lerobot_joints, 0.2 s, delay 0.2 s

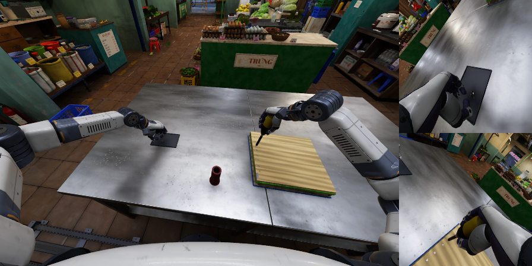R joints 35 58 -24 115 60 -78 23, 535 -288 179, 0 7 -100, 97 26 2, 27, tips 15 24 124, 24 65 125, 6 67 125, -10 43 56, -22 42 51. L joints 81 49 -103 86 91 -38 -10, 601 224 28, -6 6 -100, -70 71 9, 3, tips 18 -34 106, 18 -60 108, 6 -44 74, -10 -40 66, -21 -39 60. Torso joints 649. Base. Head 0 48. Camera 129 0 598, 67 0 -74, 0 -100 0
{"right_j1.pos": 35.4, "right_j2.pos": 57.8, "right_j3.pos": -24.1, "right_j4.pos": 115.4, "right_j5.pos": 60.5, "right_j6.pos": -77.7, "right_j7.pos": 22.8, "right_grip.pos": 28, "right_thumb_x.pos": 15.2, "right_thumb_y.pos": 23.8, "right_thumb_z.pos": 124.0, "right_index_x.pos": 24.0, "right_index_y.pos": 64.9, "right_index_z.pos": 125.4, "right_middle_x.pos": 6.1, "right_middle_y.pos": 66.9, "right_middle_z.pos": 125.2, "right_ring_x.pos": -10.1, "right_ring_y.pos": 43.5, "right_ring_z.pos": 55.8, "right_little_x.pos": -21.7, "right_little_y.pos": 41.6, "right_little_z.pos": 51.0, "left_j1.pos": 80.7, "left_j2.pos": 48.7, "left_j3.pos": -103.3, "left_j4.pos": 85.8, "left_j5.pos": 90.7, "left_j6.pos": -37.7, "left_j7.pos": -10.3, "left_grip.pos": 3, "left_thumb_x.pos": 17.5, "left_thumb_y.pos": -33.6, "left_thumb_z.pos": 106.1, "left_index_x.pos": 18.3, "left_index_y.pos": -60.3, "left_index_z.pos": 107.9, "left_middle_x.pos": 6.3, "left_middle_y.pos": -43.5, "left_middle_z.pos": 74.3, "left_ring_x.pos": -10.1, "left_ring_y.pos": -40.2, "left_ring_z.pos": 65.8, "left_little_x.pos": -21.3, "left_little_y.pos": -38.8, "left_little_z.pos": 59.6, "t1.pos": 648.6, "forward.pos": 0.0, "left.pos": 0.0, "turn_left.pos": 0.0, "pan.pos": 0.0, "tilt.pos": 47.9}

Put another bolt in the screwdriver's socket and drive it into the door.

{"right_j1.pos": 35.8, "right_j2.pos": 57.4, "right_j3.pos": -24.3, "right_j4.pos": 114.6, "right_j5.pos": 60.5, "right_j6.pos": -77.7, "right_j7.pos": 22.3, "right_grip.pos": 12, "right_thumb_x.pos": 17.2, "right_thumb_y.pos": 52.7, "right_thumb_z.pos": 114.1, "right_index_x.pos": 22.1, "right_index_y.pos": 53.9, "right_index_z.pos": 122.2, "right_middle_x.pos": 5.8, "right_middle_y.pos": 52.6, "right_middle_z.pos": 119.3, "right_ring_x.pos": -10.2, "right_ring_y.pos": 43.6, "right_ring_z.pos": 55.6, "right_little_x.pos": -20.9, "right_little_y.pos": 40.8, "right_little_z.pos": 51.8, "left_j1.pos": 80.7, "left_j2.pos": 48.8, "left_j3.pos": -103.3, "left_j4.pos": 86.0, "left_j5.pos": 90.6, "left_j6.pos": -37.7, "left_j7.pos": -10.1, "left_grip.pos": 4, "left_thumb_x.pos": 17.5, "left_thumb_y.pos": -33.4, "left_thumb_z.pos": 106.1, "left_index_x.pos": 18.0, "left_index_y.pos": -60.4, "left_index_z.pos": 107.4, "left_middle_x.pos": 6.1, "left_middle_y.pos": -43.7, "left_middle_z.pos": 73.8, "left_ring_x.pos": -10.1, "left_ring_y.pos": -40.1, "left_ring_z.pos": 65.8, "left_little_x.pos": -21.1, "left_little_y.pos": -38.7, "left_little_z.pos": 59.5, "t1.pos": 648.7, "forward.pos": -0.1, "left.pos": 0.2, "turn_left.pos": 0.0, "pan.pos": 0.0, "tilt.pos": 48.0}
